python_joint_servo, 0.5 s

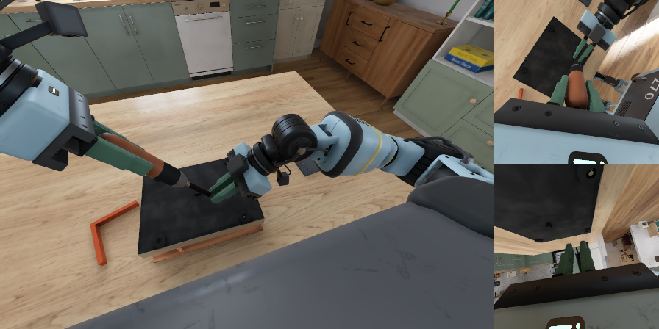R joints 80 44 -64 127 -96 54 -18, 386 -18 184, 0 79 -62, -100 0 0, 14. L joints 118 40 -63 122 -71 87 17, 386 76 349, 1 -44 -90, -94 -32 15, 32. Torso joints 412. Base. Head -18 53. Camera 181 -23 550, 57 -19 -80, -32 -95 0
right.servo_j([1.402, 0.768, -1.111, 2.222, -1.671, 0.948, -0.315])
right.gripper.move(0.014)
left.servo_j([2.065, 0.700, -1.103, 2.121, -1.237, 1.511, 0.292])
left.gripper.move(0.032)
torso.move(0.412)
base.move(0.000, 0.000, 0.000)
head.move(-0.321, 0.924)

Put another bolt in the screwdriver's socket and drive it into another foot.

right.servo_j([1.442, 0.906, -1.067, 2.178, -1.486, 1.097, -0.205])
left.servo_j([2.109, 0.649, -1.147, 1.901, -1.257, 1.698, 0.070])
left.gripper.move(0.000)
head.move(-0.318, 0.925)
